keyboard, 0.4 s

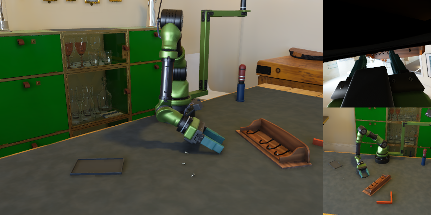R 196 424 976, 86 47 -20, 23 0 97, 62. Camera 443, 0 29 96, 100 0 0

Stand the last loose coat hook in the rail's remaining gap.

> x14
